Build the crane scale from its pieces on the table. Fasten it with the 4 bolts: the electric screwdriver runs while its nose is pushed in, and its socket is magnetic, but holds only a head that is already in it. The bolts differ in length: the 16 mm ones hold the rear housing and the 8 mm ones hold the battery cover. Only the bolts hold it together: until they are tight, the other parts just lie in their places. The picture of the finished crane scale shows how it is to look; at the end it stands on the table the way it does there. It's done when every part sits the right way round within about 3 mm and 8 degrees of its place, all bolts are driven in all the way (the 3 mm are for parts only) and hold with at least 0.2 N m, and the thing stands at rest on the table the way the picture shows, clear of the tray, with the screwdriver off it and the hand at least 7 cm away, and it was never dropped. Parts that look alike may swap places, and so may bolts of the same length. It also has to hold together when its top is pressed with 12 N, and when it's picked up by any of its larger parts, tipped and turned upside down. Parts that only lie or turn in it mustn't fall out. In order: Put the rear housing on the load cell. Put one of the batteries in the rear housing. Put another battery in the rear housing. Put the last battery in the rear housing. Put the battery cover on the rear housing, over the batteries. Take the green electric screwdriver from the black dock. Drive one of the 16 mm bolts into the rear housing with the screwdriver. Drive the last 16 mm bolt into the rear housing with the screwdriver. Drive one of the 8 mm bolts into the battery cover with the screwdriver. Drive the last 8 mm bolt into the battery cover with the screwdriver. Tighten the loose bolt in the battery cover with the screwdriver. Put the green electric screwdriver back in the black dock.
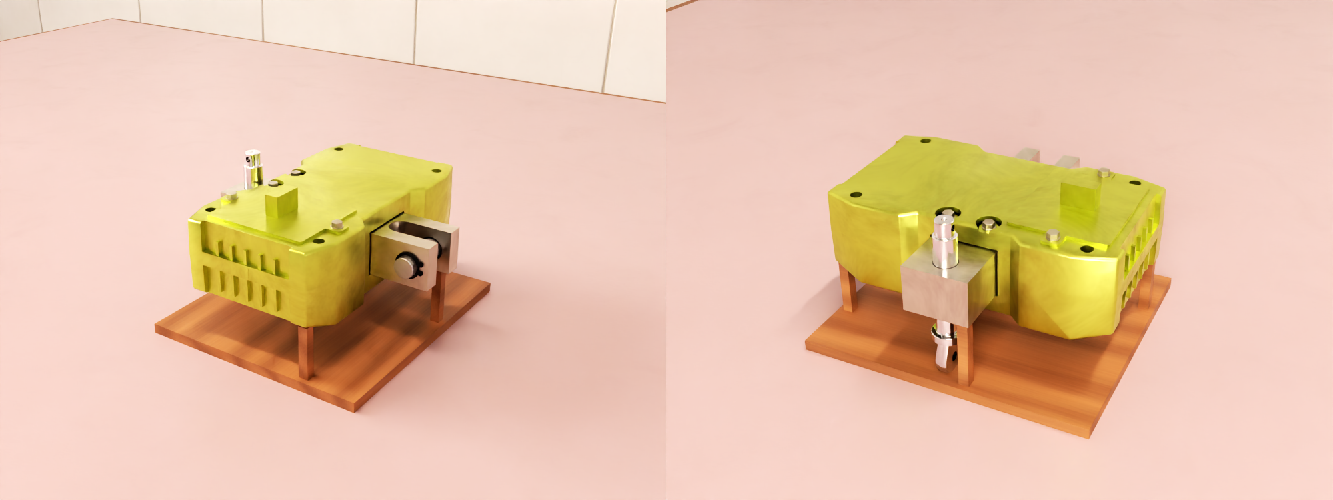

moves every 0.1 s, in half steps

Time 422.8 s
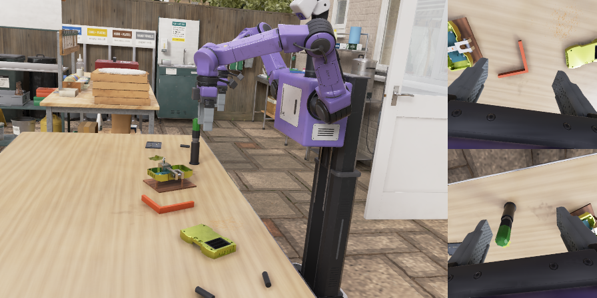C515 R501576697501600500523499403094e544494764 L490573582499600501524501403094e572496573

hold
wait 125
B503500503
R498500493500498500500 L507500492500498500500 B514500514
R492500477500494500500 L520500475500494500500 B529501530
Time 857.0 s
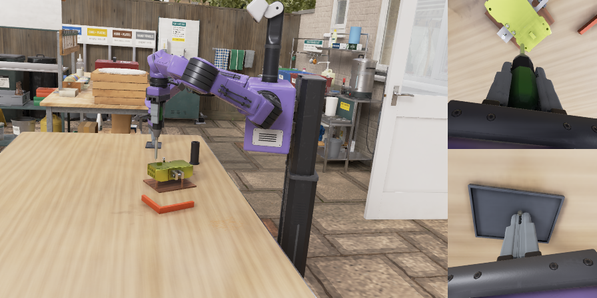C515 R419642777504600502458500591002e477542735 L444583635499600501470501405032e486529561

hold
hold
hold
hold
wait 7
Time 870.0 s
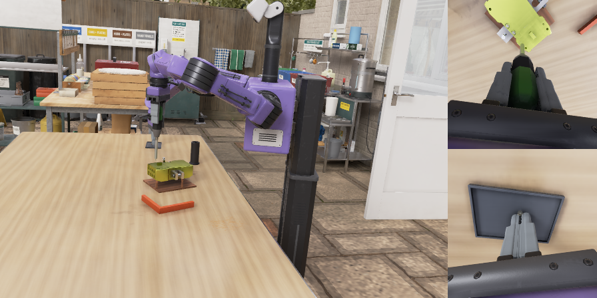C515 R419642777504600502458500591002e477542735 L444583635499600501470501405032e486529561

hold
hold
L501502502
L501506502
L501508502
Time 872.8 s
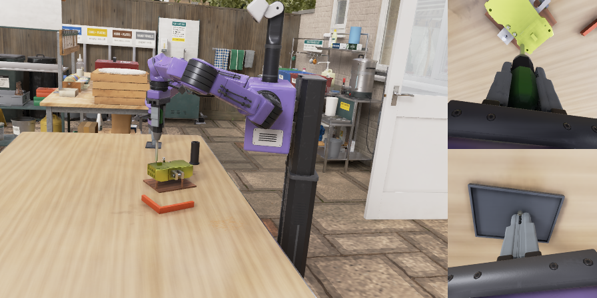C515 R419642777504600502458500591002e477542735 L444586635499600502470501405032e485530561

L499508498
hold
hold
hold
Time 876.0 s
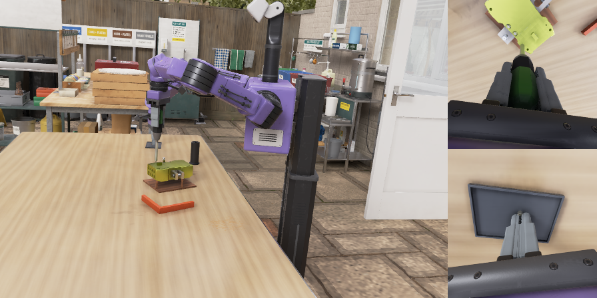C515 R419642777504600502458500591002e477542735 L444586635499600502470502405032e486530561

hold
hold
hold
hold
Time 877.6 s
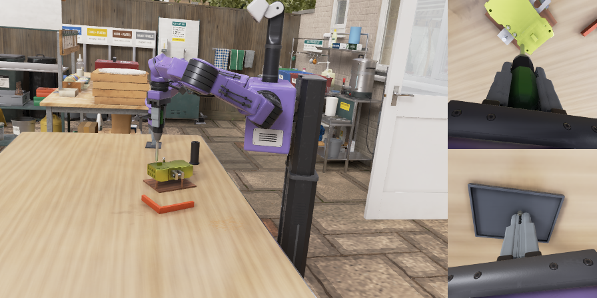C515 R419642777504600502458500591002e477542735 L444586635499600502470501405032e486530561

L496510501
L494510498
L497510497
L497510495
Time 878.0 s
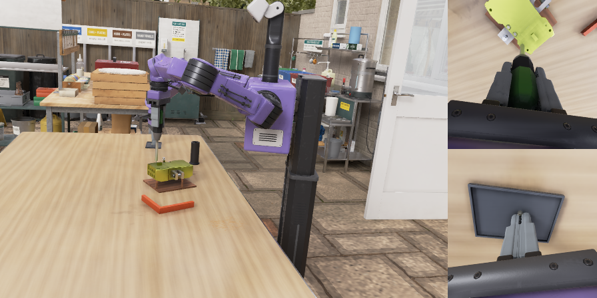C515 R419642777504600502458500591002e477542735 L444586635499600502470501405032e485530561

L499510496
hold
hold
hold
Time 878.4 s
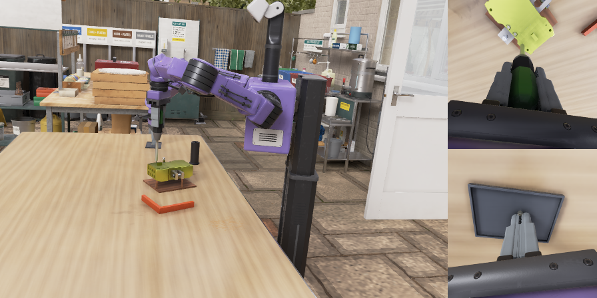C515 R419642777504600502458500591002e477542735 L444586635499600502470502405032e486530561

hold
hold
hold
L497510497
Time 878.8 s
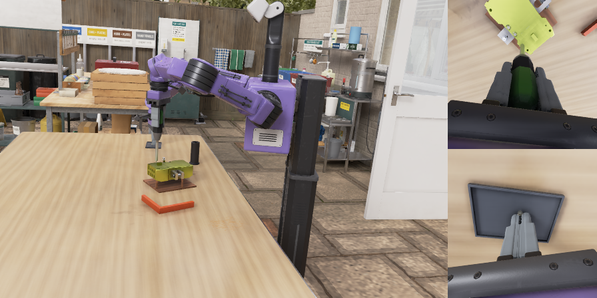C515 R419642777504600502458500591002e477542735 L444586635499600502470502405032e486530561

L495510496
L495510494
L498510493
L500510494
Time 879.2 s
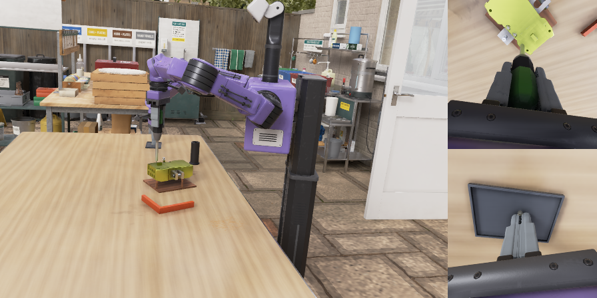C515 R419642777504600502458500591002e477542735 L444586635500600502470502405032e486530561

L501510496
L500510500
L499510502
L499510504
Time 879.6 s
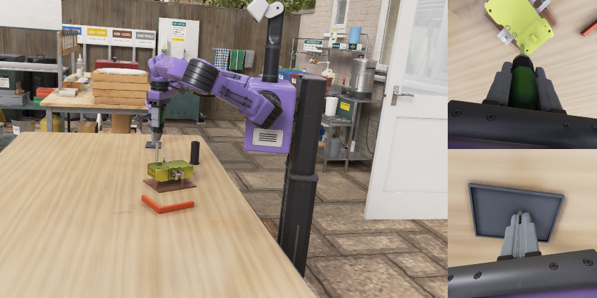C515 R419642777504600502458500591002e477542735 L445586635499600502470502405032e486530561

L497510503
L496510501
L494508498
L497508497
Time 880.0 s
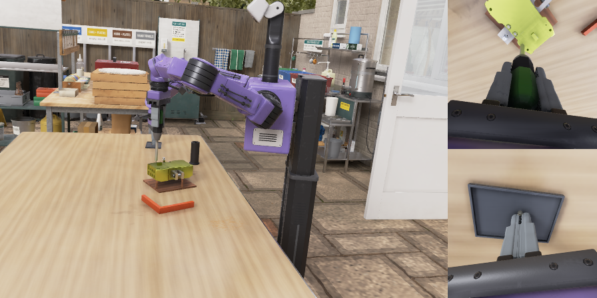C515 R419642777504600502458500591002e477542735 L444586636499600502470501405032e486530561

L499508496
hold
L501508496
hold
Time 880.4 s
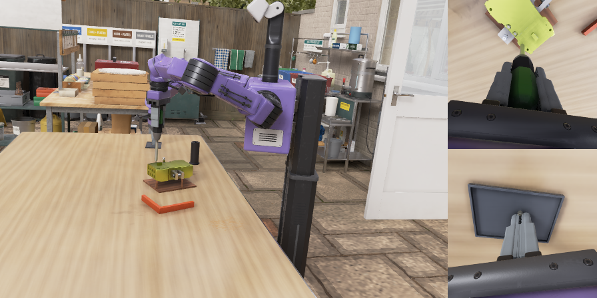C515 R419642777504600502458500591002e477542735 L444586635499600502470502405032e486530561

hold
hold
hold
hold
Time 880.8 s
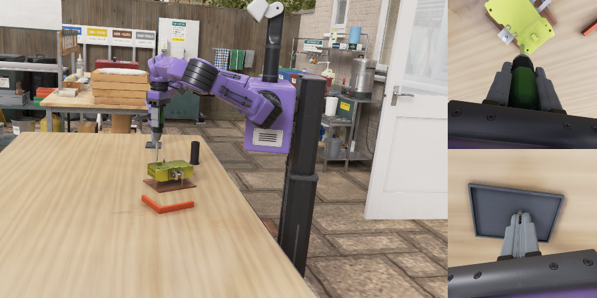C515 R419642777504600502458500591002e477542735 L444586635499600502470502405032e486530561

hold
hold
hold
hold
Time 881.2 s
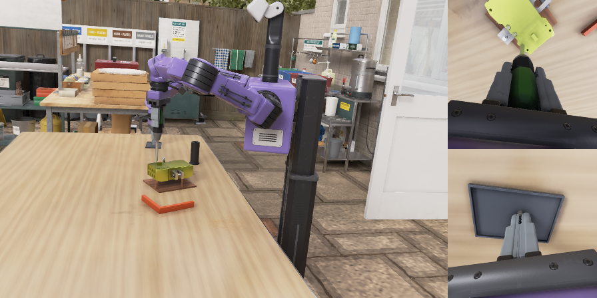C515 R419642777504600502458500591002e477542735 L444586635499600502470502405032e486530561

hold
hold
hold
hold
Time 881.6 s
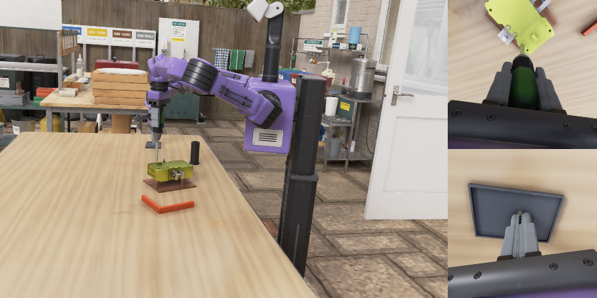C515 R419642777504600502458500591002e477542735 L444586635499600502470502405032e486530561

hold
hold
hold
hold
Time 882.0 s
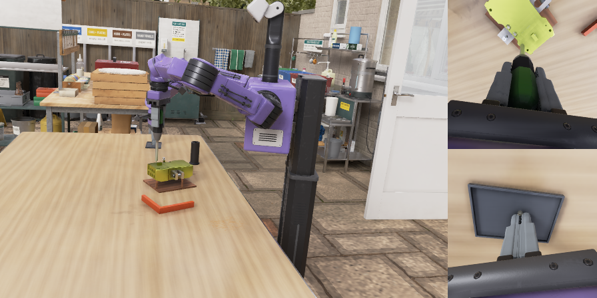C515 R419642777504600502458500591002e477542735 L444586635499600502470502405032e486530561

hold
hold
hold
hold
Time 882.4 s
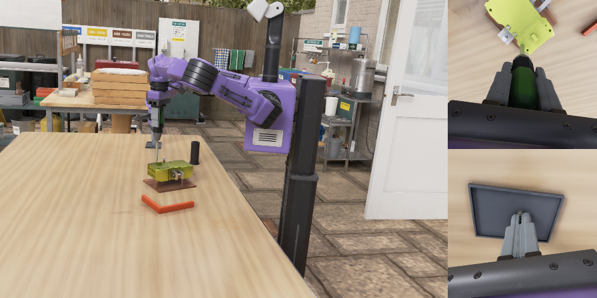C515 R419642777504600502458500591002e477542735 L444586635499600502470502405032e486530561

hold
hold
hold
hold
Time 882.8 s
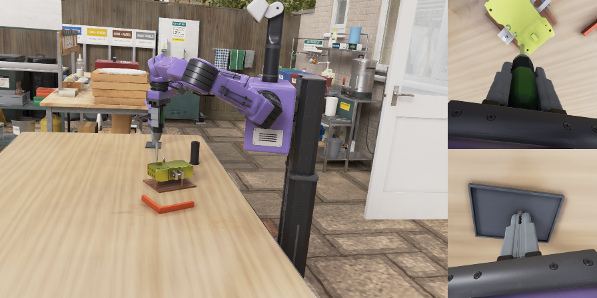C515 R419642777504600502458500591002e477542735 L444586635499600502470502405032e486530561

hold
hold
hold
hold
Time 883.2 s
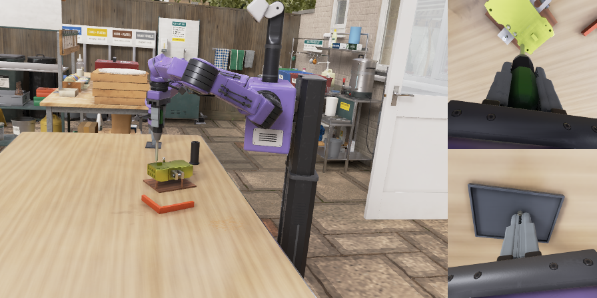C515 R419642777504600502458500591002e477542735 L444586635499600502470502405032e486530561

hold
hold
hold
hold
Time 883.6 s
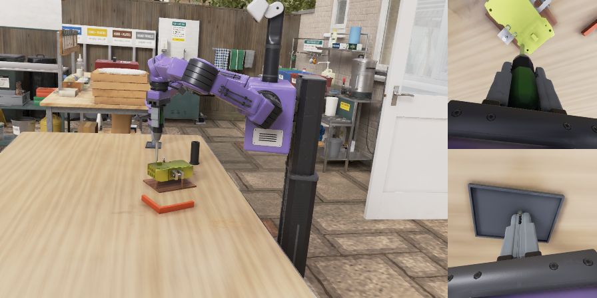C515 R419642777504600502458500591002e477542735 L444586635499600502470502405032e486530561

hold
hold
hold
hold
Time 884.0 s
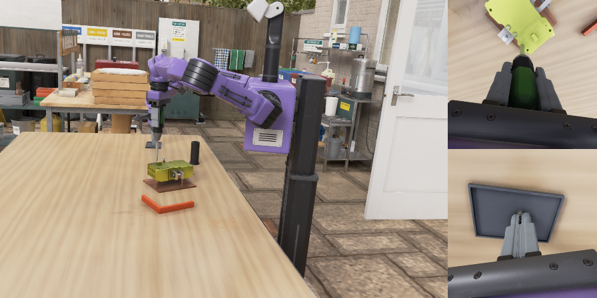C515 R419642777504600502458500591002e477542735 L444586635499600502470502405032e486530561

hold
hold
hold
hold
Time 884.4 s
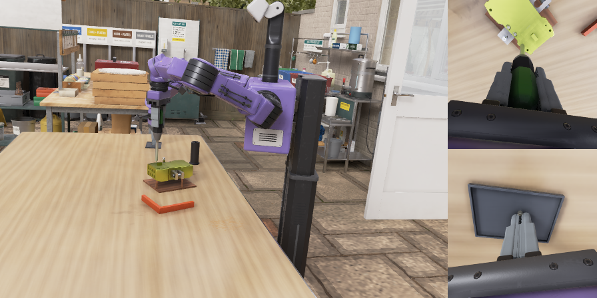C515 R419642777504600502458500591002e477542735 L444586635499600502470502405032e486530561

hold
hold
hold
hold
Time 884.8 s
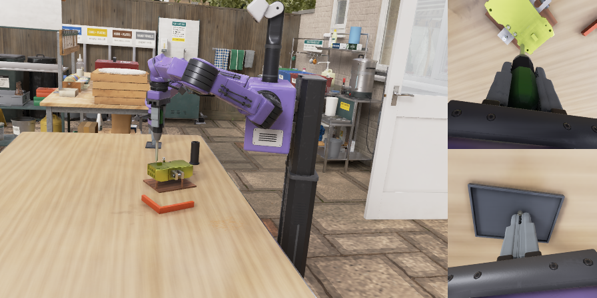C515 R419642777504600502458500591002e477542735 L444586635499600502470502405032e486530561

hold
hold
hold
hold
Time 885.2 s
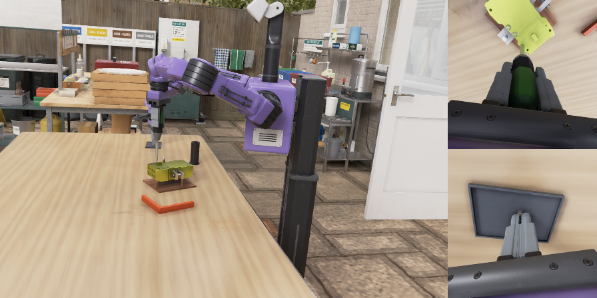C515 R419642777504600502458500591002e477542735 L444586635499600502470502405032e486530561

hold
hold
hold
hold
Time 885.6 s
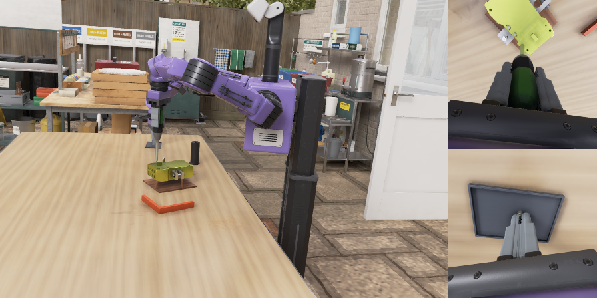C515 R419642777504600502458500591002e477542735 L444586635499600502470502405032e486530561

hold
hold
hold
hold
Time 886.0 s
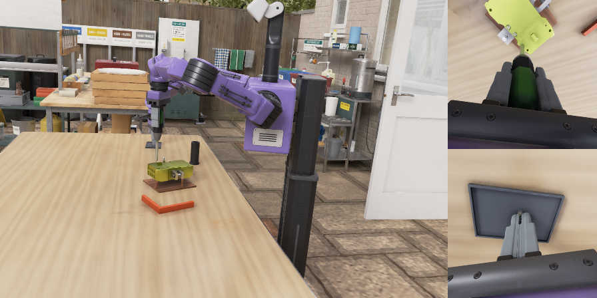C515 R419642777504600502458500591002e477542735 L444586635499600502470502405032e486530561

hold
hold
hold
hold
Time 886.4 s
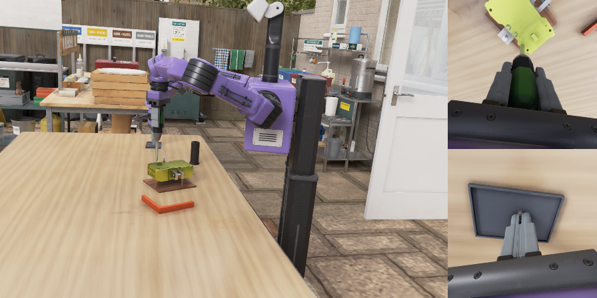C515 R419642777504600502458500591002e477542735 L444586635499600502470502405032e486530561

hold
hold
hold
hold
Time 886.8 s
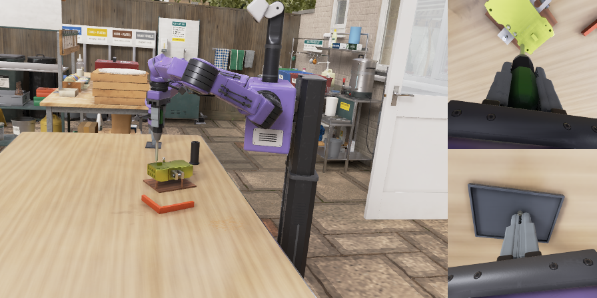C515 R419642777504600502458500591002e477542735 L444586635499600502470502405032e486530561

hold
hold
hold
hold
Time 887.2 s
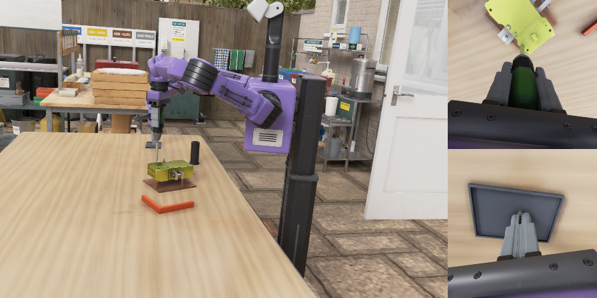C515 R419642777504600502458500591002e477542735 L444586635499600502470502405032e486530561

hold
hold
hold
hold
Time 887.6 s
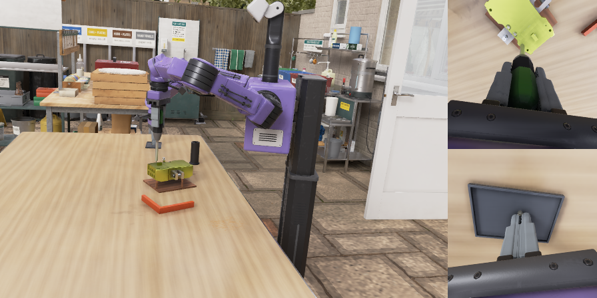C515 R419642777504600502458500591002e477542735 L444586635499600502470502405032e486530561

hold
hold
hold
hold
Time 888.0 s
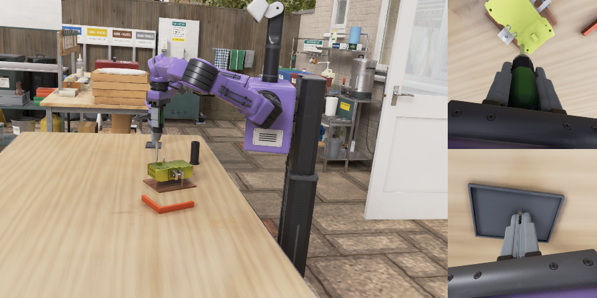C515 R419642777504600502458500591002e477542735 L444586635499600502470502405032e486530561

hold
hold
hold
hold
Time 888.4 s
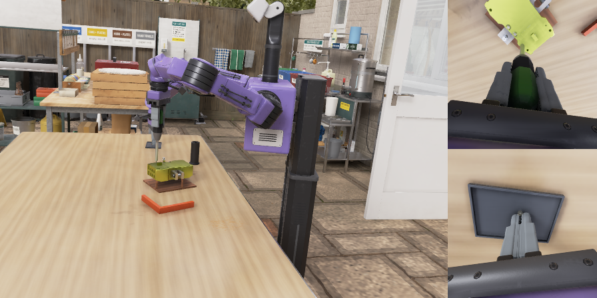C515 R419642777504600502458500591002e477542735 L444586635499600502470502405032e486530561

hold
hold
hold
hold
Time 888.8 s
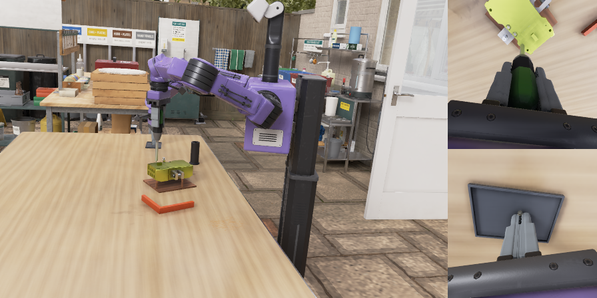C515 R419642777504600502458500591002e477542735 L444586635499600502470502405032e486530561

hold
hold
hold
hold
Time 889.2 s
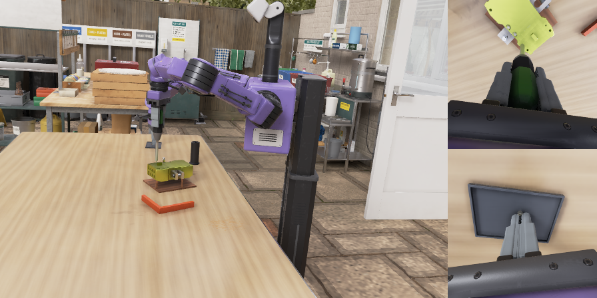C515 R419642777504600502458500591002e477542735 L444586635499600502470502405032e486530561

hold
hold
hold
hold
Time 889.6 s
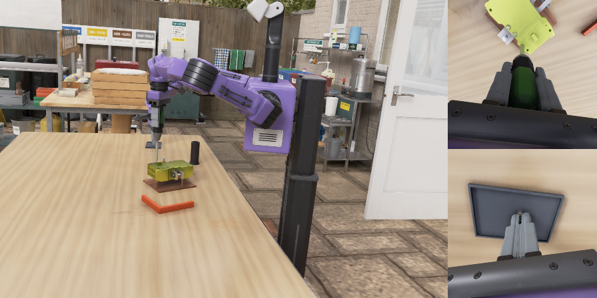C515 R419642777504600502458500591002e477542735 L444586635499600502470502405032e486530561

hold
hold
hold
hold
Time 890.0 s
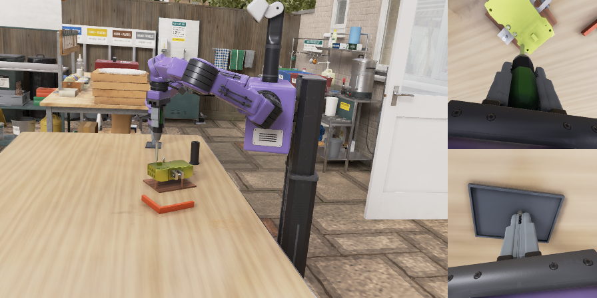C515 R419642777504600502458500591002e477542735 L444586635499600502470502405032e486530561

hold
hold
hold
hold
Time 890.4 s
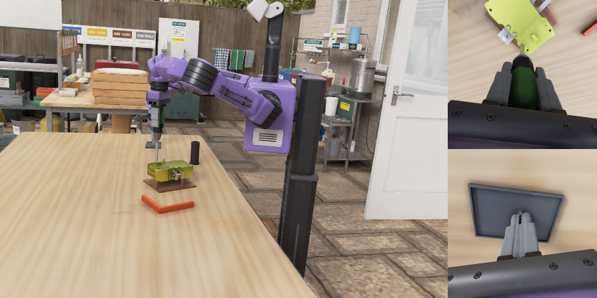C515 R419642777504600502458500591002e477542735 L444586635499600502470502405032e486530561

hold
hold
hold
hold
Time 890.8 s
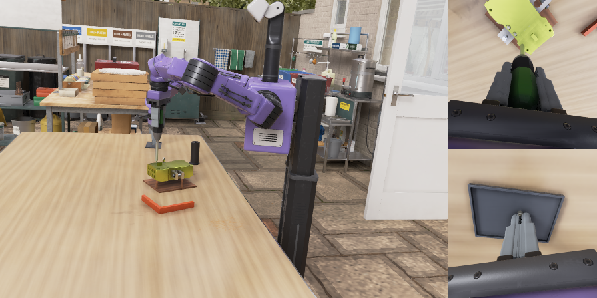C515 R419642777504600502458500591002e477542735 L444586635499600502470502405032e486530561

hold
hold
hold
hold
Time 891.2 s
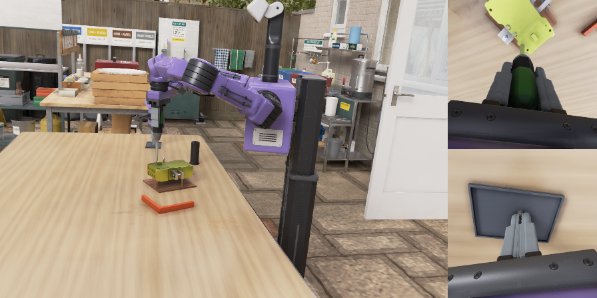C515 R419642777504600502458500591002e477542735 L444586635499600502470502405032e486530561

hold
hold
hold
hold
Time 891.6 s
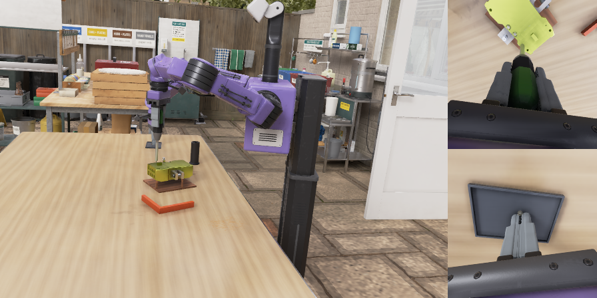C515 R419642777504600502458500591002e477542735 L444586635499600502470502405032e486530561

hold
hold
hold
hold
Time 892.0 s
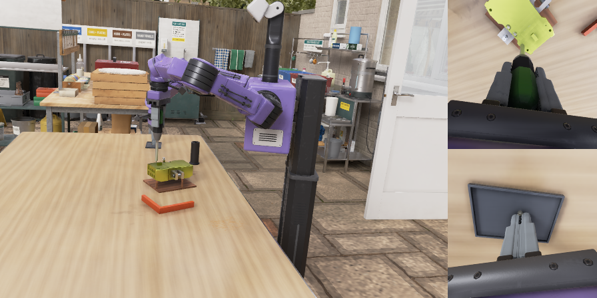C515 R419642777504600502458500591002e477542735 L444586635499600502470502405032e486530561

hold
hold
hold
hold
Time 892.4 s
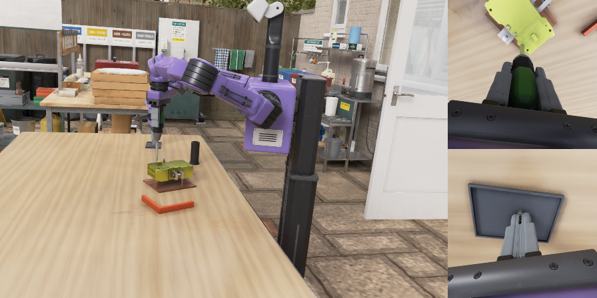C515 R419642777504600502458500591002e477542735 L444586635499600502470502405032e486530561

hold
hold
hold
hold
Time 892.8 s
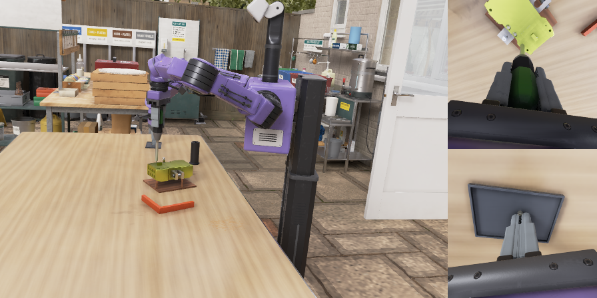C515 R419642777504600502458500591002e477542735 L444586635499600502470502405032e486530561

hold
hold
hold
hold
